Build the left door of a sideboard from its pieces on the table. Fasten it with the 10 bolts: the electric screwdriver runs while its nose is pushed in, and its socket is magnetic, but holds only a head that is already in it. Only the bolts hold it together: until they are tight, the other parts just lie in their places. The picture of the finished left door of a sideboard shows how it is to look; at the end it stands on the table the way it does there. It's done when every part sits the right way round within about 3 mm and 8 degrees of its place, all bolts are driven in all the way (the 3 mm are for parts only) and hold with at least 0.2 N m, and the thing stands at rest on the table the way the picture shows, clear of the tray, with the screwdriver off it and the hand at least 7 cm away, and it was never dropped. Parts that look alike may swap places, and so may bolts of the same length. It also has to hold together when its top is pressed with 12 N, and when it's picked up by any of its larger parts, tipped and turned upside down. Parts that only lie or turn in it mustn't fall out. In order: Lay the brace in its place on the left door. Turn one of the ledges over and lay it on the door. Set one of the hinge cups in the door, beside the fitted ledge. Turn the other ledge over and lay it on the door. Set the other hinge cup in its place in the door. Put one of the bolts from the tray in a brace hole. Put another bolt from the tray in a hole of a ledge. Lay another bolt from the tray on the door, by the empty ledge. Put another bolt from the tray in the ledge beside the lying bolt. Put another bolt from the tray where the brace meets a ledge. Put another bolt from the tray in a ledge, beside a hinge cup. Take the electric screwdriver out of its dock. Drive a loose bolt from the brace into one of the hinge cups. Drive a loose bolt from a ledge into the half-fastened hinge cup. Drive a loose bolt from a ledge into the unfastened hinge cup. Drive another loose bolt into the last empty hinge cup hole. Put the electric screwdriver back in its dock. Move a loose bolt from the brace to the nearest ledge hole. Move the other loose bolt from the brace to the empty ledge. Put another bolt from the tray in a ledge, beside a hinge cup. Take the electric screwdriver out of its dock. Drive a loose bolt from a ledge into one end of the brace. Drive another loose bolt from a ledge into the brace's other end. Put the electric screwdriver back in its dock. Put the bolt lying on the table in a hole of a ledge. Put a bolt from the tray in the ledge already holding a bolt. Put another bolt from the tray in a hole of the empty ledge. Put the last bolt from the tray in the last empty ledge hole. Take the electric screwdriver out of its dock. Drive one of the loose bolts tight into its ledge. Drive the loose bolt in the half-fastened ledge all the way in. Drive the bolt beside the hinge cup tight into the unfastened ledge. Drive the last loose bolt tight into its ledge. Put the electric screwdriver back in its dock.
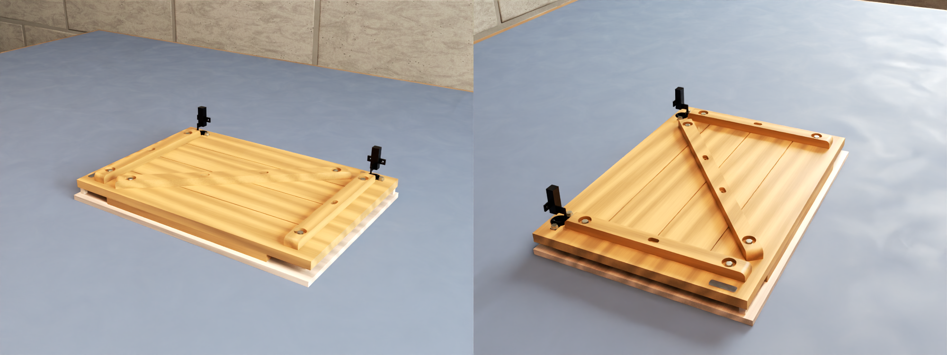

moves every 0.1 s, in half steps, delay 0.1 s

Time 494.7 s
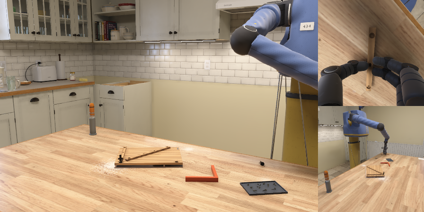C511 R676621512500600500600500509008t500482659i515513660m485513660e590484556

R444480528
R428488536
R419492540e431482550
R414496543500502500500
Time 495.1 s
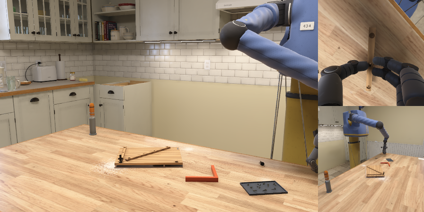C511 R663616519500600500600500509008t500482659i515513660m485513660e579480563

R412494544
R413494545e430482561
R417492544503502501500
R416492542
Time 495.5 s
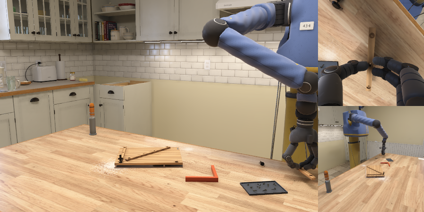C511 R646615527500600500600500508008t500482659i515513660m485513660e563475576

R412490539500502500500e439478570
R410494540
R411496542
R411494542e448480575
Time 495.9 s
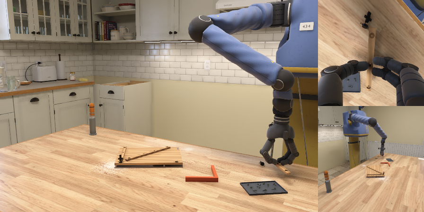C511 R626614536500600500600500506008t500482659i515513660m485513660e549471591

R410490543501502502500
R410490544
R410494544500502500500e458480581
R414496543500502500500
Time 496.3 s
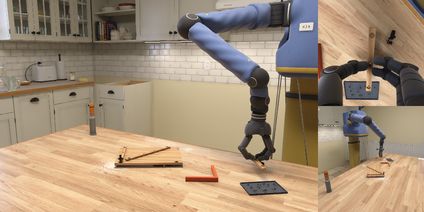C511 R603613547500600500600500506008t500482659i515513660m485513660e538466609

R413494541
R413494541e470482575
R411494542501502502500
R414496543
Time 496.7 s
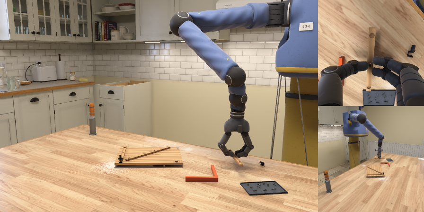C511 R583612556500600500600500505008t500482659i515513660m485513660e531462626

R414498543500502500500e480486572
R411496542
R415492540e484508584
R418490541501502502500
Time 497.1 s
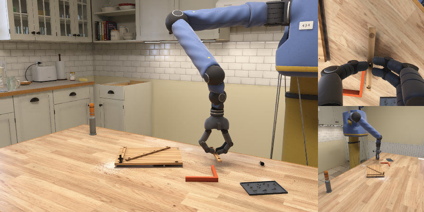C511 R563612565500600500600500503008t500482659i515513660m485513660e526458642

R415490544t500505497
R416492542
R418494543500502500500
R420494542
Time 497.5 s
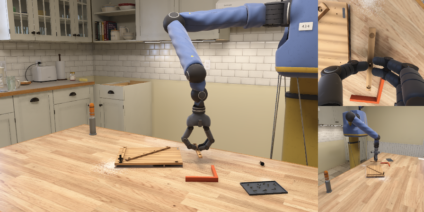C511 R544611575500600501600500503008t500482659i515513660m485513660e524458658

R424496540499502503500e498492541
R437498531499502503500
R456500524
R469506518
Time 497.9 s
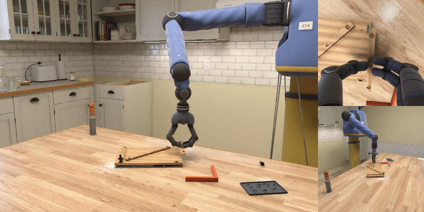C511 R527611583500600500600500501008t500482659i515513660m485513660e523456668

R475510512
R483516511
R494520505
R499516503
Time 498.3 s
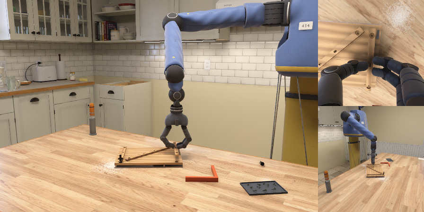C511 R521614586500600500600500501008t500482659i515513660m485513660e523458670

R502506499
hold
hold
hold
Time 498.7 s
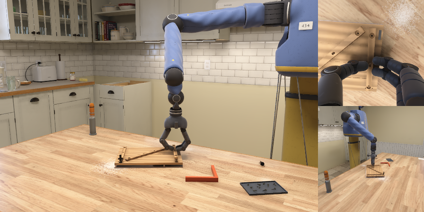C511 R520616586500600500600500501008t500482659i515513660m485513660e523459670

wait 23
Rm500497499
hold
hold
hold
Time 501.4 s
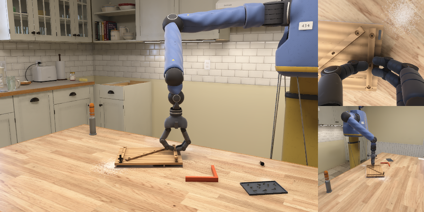C511 R520616586500600500600500501008t500482659i515513660m485513660e523459670

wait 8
R504500503
R505508502502500504500
R504508500e501516493
R504502500
